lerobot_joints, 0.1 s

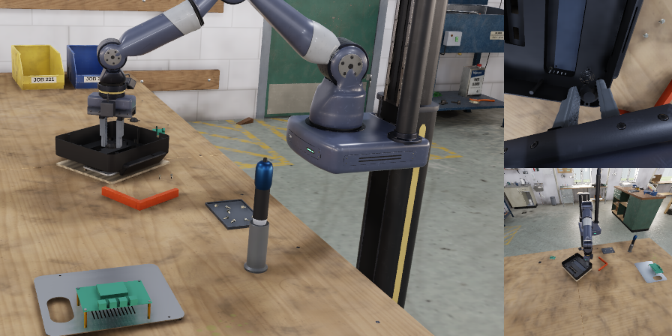R joints 9 64 54 0 62 -72, 647 -97 100, -1 1 -100, -88 47 1, 27. Torso joints 528. Base. Camera 1028 1602 664, -39 -86 -33, -92 39 8
{"j1.pos": 9.5, "j2.pos": 64.0, "j3.pos": 54.3, "j4.pos": 0.4, "j5.pos": 62.2, "j6.pos": -71.9, "grip.pos": 24, "t1.pos": 527.6, "forward.pos": 0.0, "left.pos": 0.0, "turn_left.pos": 0.0}

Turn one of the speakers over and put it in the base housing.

{"j1.pos": 9.6, "j2.pos": 64.6, "j3.pos": 54.1, "j4.pos": 0.3, "j5.pos": 61.9, "j6.pos": -72.0, "grip.pos": 0, "t1.pos": 527.6, "forward.pos": 0.0, "left.pos": -0.2, "turn_left.pos": 0.0}
